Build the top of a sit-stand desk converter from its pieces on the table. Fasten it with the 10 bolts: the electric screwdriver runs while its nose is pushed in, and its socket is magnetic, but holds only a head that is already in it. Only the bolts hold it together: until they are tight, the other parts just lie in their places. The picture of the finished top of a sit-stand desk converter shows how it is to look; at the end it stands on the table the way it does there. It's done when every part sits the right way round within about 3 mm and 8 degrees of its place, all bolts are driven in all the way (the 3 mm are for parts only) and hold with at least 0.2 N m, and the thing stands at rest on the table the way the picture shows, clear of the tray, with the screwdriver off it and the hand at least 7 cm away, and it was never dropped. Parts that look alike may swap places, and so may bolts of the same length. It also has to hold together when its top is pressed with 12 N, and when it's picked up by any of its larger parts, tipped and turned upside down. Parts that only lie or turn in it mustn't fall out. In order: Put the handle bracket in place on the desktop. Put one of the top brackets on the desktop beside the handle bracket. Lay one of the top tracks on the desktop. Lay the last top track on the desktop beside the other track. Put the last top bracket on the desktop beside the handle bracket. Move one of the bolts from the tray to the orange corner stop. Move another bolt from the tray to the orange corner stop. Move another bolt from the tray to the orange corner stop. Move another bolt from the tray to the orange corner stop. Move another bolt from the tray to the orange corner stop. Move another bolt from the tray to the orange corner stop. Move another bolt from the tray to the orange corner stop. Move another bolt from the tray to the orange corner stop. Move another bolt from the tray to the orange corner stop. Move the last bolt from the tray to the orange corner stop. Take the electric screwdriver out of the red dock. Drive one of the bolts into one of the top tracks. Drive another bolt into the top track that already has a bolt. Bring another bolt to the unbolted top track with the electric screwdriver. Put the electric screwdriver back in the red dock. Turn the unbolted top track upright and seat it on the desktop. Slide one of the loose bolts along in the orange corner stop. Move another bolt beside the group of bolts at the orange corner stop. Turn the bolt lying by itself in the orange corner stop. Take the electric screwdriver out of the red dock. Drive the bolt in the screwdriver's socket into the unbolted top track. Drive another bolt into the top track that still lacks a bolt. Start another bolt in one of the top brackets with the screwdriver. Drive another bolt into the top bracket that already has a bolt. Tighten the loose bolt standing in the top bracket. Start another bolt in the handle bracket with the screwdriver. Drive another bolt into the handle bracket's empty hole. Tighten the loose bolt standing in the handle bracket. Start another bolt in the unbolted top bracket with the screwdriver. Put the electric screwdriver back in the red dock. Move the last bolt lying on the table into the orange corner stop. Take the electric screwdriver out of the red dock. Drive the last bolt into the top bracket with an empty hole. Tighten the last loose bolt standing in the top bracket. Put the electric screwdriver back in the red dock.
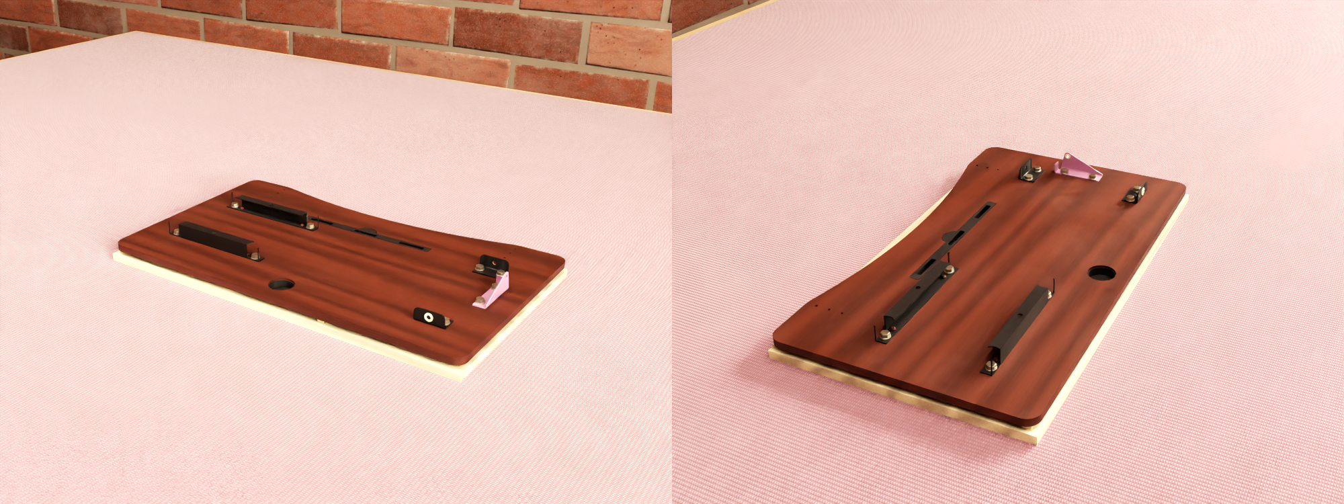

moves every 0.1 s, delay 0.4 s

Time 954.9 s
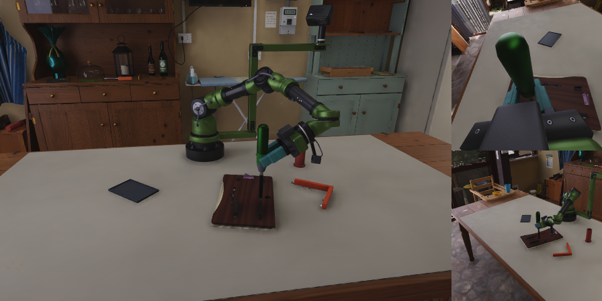C521 R524589452415551488486499599032e537542525

R500499500
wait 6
R500501500
R501503499
R501505499
R501506499
R501505499
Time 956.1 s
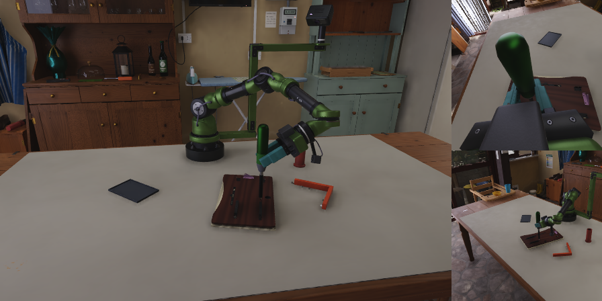C521 R524588452415551488486499599032e537542525

hold
hold
hold
hold
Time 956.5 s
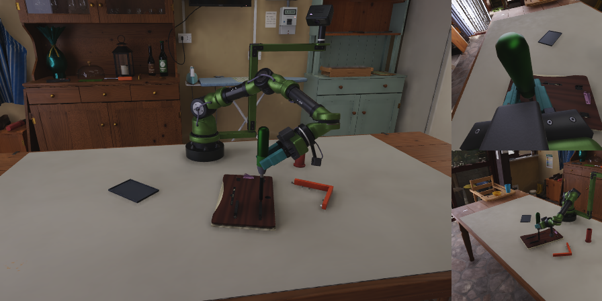C521 R525591452415551488486499599032e538543525

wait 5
R500501500
R500502500
R500503501
R500504501
hold
R500503500
hold
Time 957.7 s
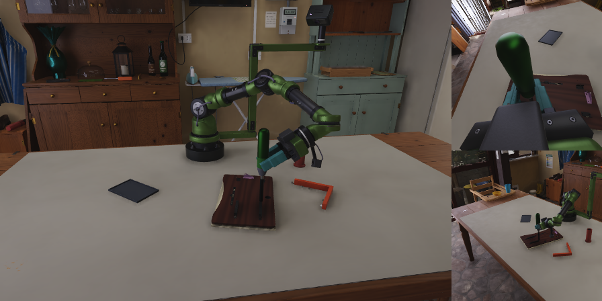C521 R525591451415551488486499599032e538544524

hold
hold
hold
hold
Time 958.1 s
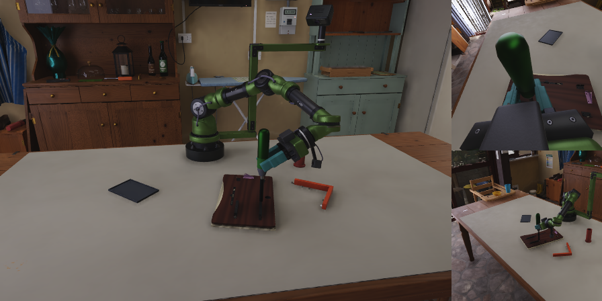C521 R525592451415551488486499599032e538544524

hold
hold
hold
hold
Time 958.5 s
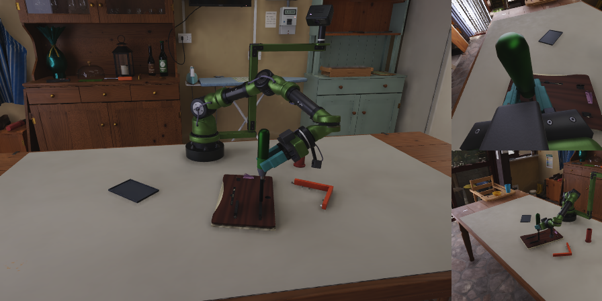C521 R525592451415551488486500599032e538544524

R500501501
R500499502
R500499502
hold
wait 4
